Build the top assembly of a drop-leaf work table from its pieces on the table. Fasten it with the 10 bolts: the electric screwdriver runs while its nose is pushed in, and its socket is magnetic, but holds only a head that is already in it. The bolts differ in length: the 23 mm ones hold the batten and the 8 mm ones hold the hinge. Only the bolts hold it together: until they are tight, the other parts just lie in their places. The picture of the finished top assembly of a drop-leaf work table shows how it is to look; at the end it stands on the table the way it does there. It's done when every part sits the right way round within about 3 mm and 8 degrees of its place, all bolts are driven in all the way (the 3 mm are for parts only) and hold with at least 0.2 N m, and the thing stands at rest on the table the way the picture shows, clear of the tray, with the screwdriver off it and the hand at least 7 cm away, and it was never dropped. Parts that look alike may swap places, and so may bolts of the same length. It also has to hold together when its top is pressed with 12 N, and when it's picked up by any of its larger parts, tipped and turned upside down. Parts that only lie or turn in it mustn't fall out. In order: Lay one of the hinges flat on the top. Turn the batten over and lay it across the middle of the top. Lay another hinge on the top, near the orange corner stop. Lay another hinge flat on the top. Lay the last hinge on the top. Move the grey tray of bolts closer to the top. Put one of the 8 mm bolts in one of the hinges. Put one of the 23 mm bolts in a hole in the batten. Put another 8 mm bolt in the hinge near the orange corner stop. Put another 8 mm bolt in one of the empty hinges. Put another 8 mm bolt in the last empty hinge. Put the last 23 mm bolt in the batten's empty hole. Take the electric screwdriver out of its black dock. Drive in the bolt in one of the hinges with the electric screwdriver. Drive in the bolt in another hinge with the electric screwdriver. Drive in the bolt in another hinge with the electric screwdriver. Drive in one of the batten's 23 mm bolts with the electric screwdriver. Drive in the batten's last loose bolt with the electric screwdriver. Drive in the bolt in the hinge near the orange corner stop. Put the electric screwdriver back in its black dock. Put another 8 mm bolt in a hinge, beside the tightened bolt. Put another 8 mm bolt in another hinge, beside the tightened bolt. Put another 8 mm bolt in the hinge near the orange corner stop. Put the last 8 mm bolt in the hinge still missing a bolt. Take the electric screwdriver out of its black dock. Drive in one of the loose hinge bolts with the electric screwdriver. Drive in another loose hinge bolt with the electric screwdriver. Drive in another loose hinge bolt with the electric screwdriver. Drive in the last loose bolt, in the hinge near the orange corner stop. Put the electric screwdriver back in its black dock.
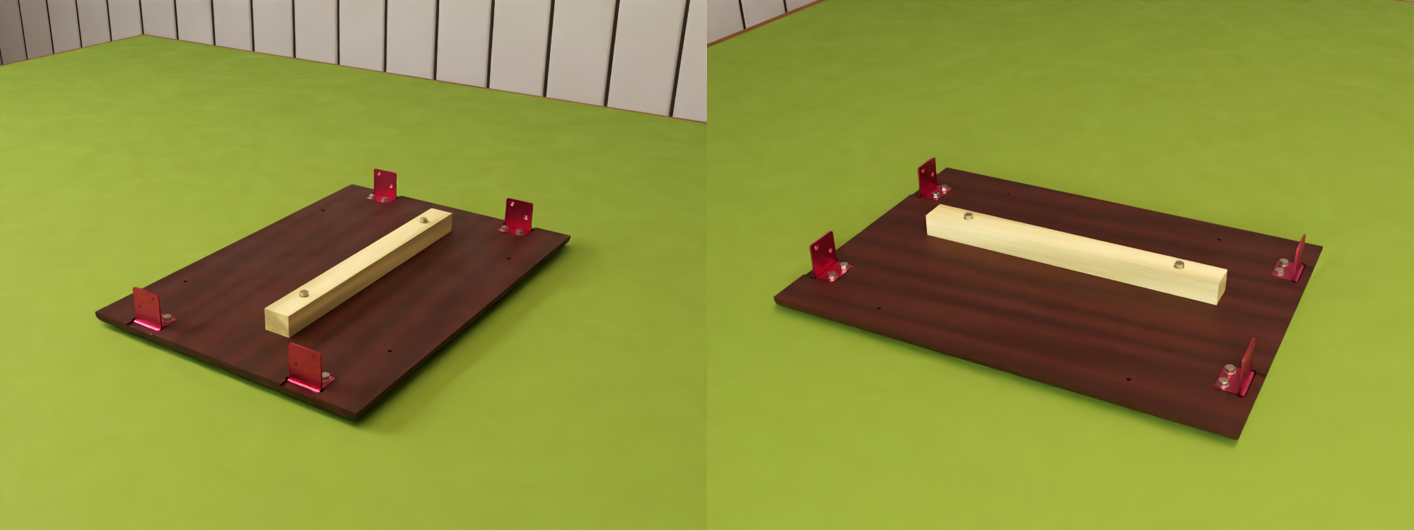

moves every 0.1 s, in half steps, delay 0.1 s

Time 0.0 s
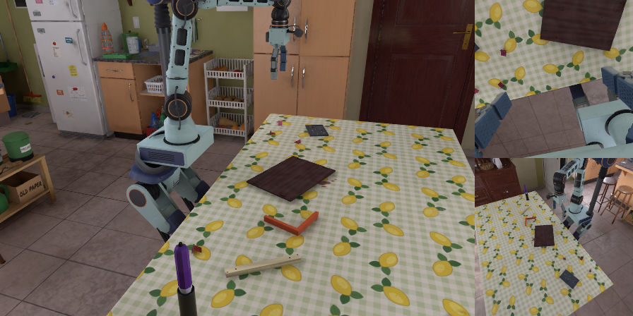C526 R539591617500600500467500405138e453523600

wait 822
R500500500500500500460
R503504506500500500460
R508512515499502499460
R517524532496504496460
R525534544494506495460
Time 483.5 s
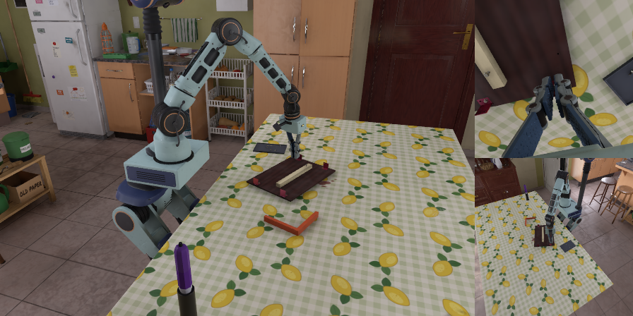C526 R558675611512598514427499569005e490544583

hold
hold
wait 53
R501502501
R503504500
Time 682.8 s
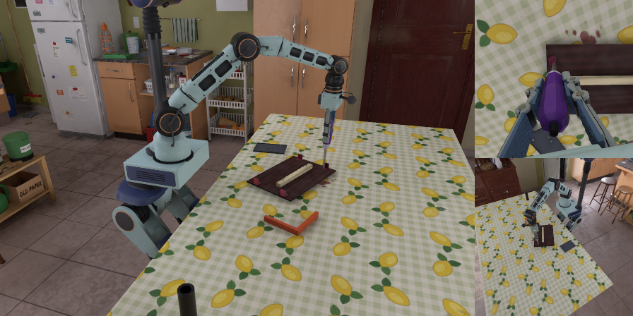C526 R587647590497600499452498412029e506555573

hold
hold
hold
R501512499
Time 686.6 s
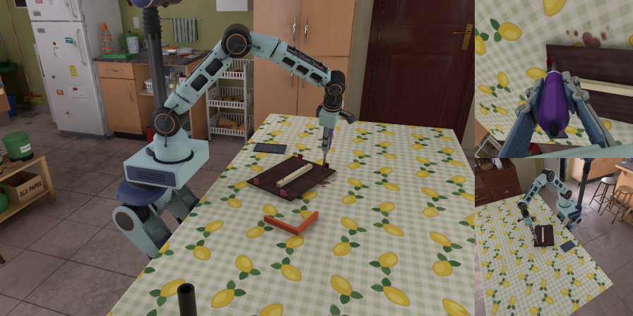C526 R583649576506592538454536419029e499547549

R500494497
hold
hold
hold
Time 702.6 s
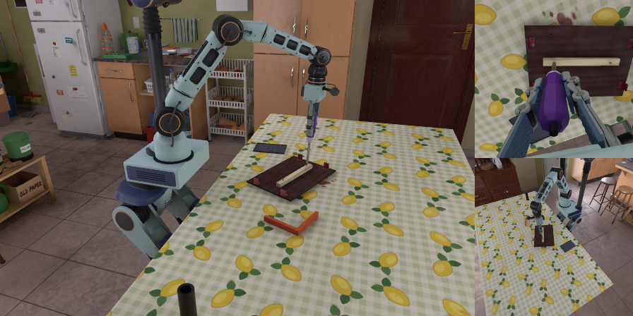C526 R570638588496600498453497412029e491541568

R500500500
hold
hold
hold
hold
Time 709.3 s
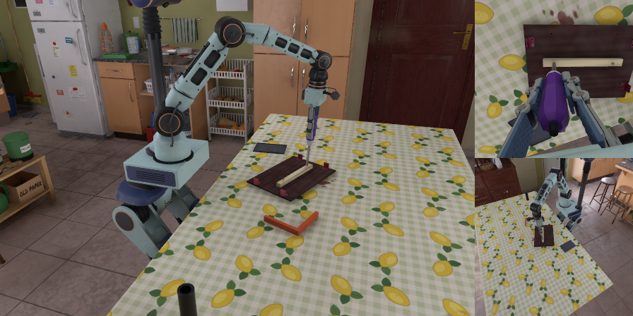C526 R570642588495600499453496412029e493542569

R499510499
hold
R499510499
hold
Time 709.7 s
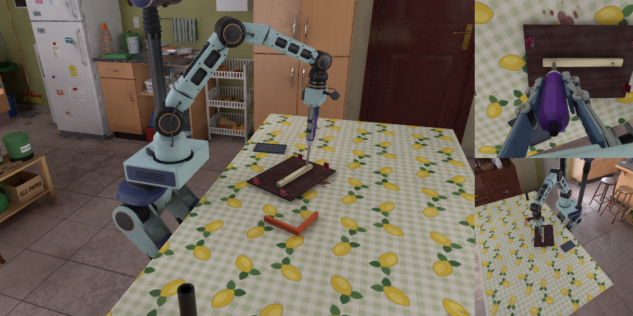C526 R570642588495600499453496412029e493542569

R500510500
hold
R500510500
hold
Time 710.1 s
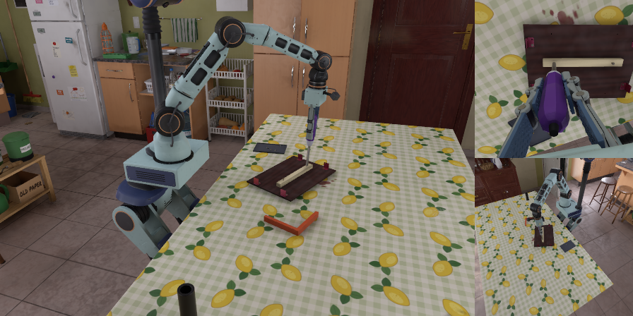C526 R570642588495600499453496412029e493542569

R499512499
hold
hold
R500510500
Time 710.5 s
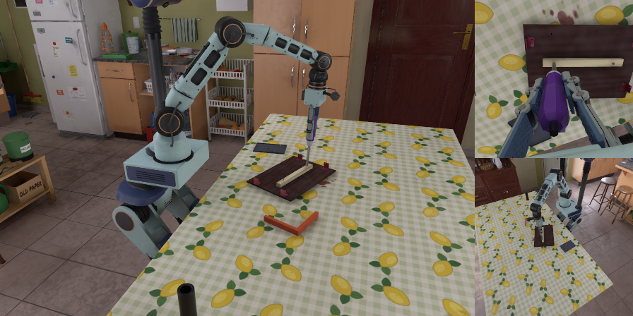C526 R570642588495600499453496412029e493542569

hold
hold
R500510500
hold
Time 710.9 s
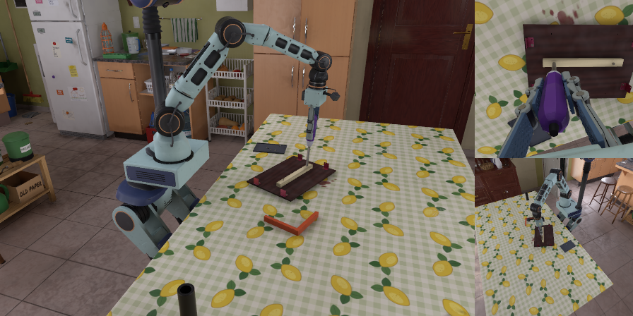C526 R570642588495600499453496412029e494543569

R499512499
hold
R499510499
R500510500
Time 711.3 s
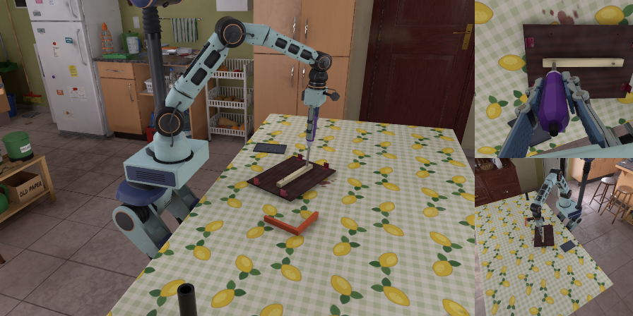C526 R570642588495600499453496412029e493542569

hold
R500510500
hold
R499512499
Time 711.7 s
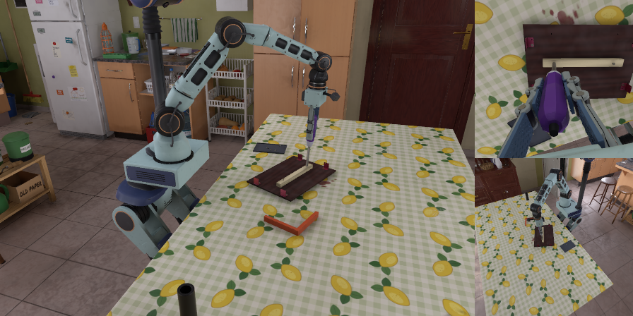C526 R570643588495600499453496412029e494543569

hold
R500510500
R500510500
hold
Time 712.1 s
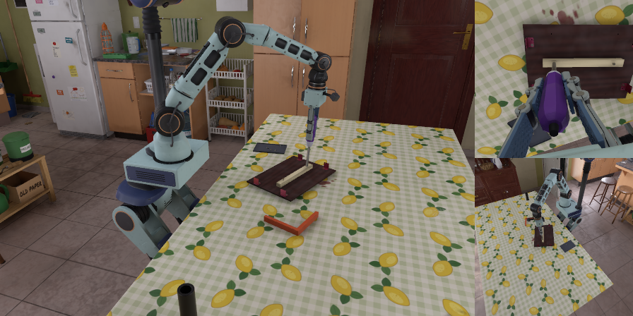C526 R570643588495600499453496412029e493543569

hold
hold
hold
R500510500
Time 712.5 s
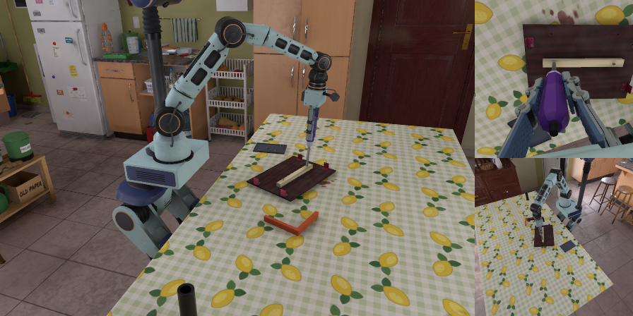C526 R570643588495600499453496412029e494543569

hold
hold
R499510499
hold
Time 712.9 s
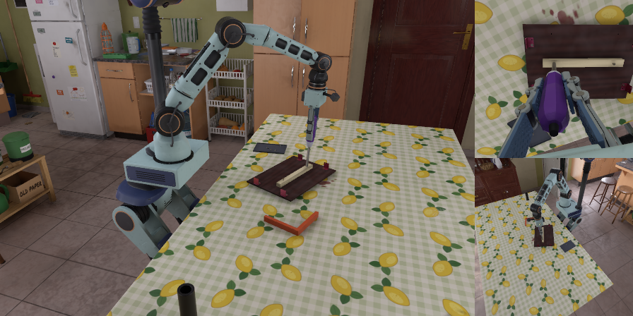C526 R570643588495600499453496412029e494543569

hold
hold
R500510500
hold
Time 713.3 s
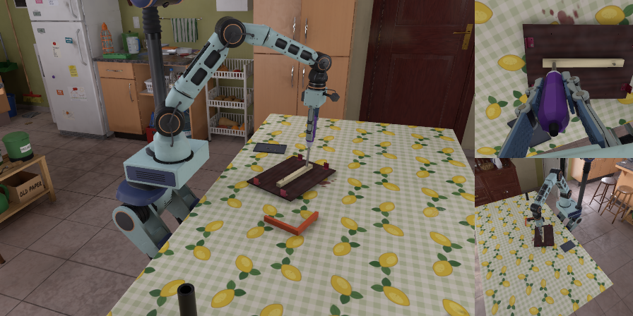C526 R570643588495600499453496412029e493543569

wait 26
R500508500
R500502500
R503498497502500504500
R508500491505500507500
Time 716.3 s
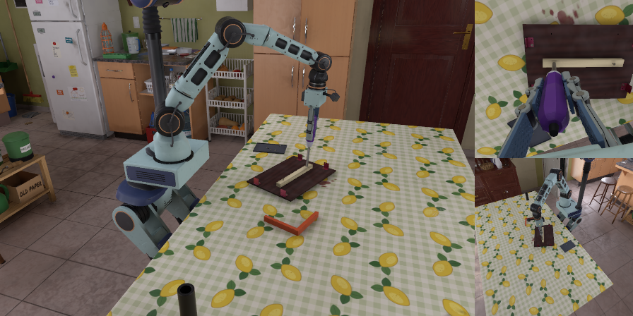C526 R570643588495600499453496412029e493543569

R514504485509502511500
R520506478512500516500
R524508476515500519500
R524508473518500519500
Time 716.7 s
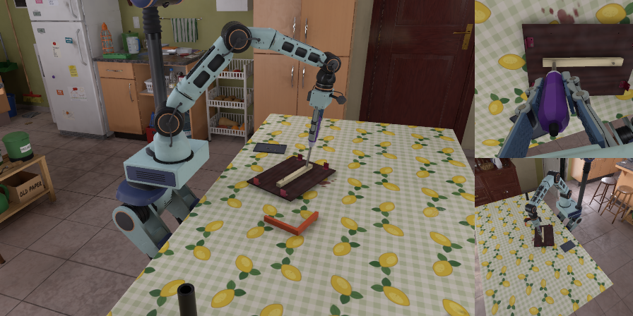C526 R572642586488599505452498412029e500548565

R523508475516500518500
R523508478515500516500
R520506481512500514500
R514500485509500508500
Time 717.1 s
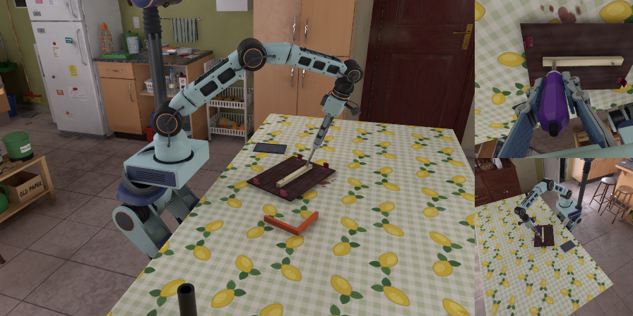C526 R578644580472594520452504412029e512561559

R507494493504500504500
hold
hold
hold
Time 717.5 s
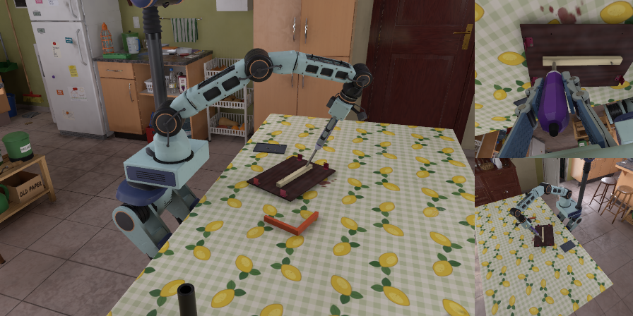C526 R580644578467592524452506412029e516568556

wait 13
R500496500
R500488500
R499478499
R485466492497500497500
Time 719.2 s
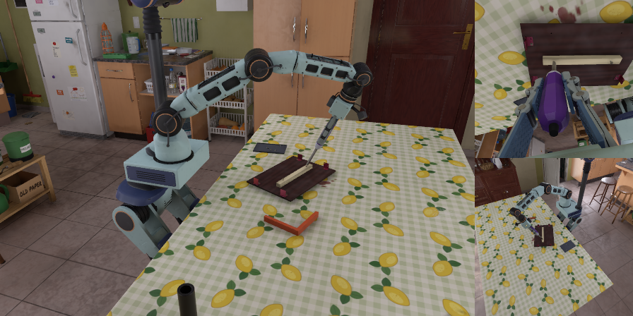C526 R580643578467591524452506412029e516567556

R468454482494500492500
R448450468489500485500
R432458459486500482500
R417468457484500479500
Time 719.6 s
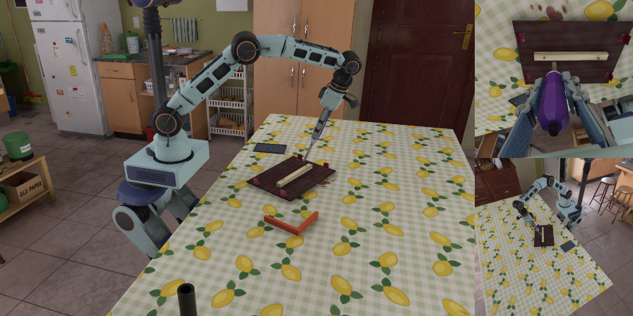C526 R572634573475595518452504412029e506553556

R410476456482500478500
R407484456482500478500
R410492453484500479500
R423506459485500484500
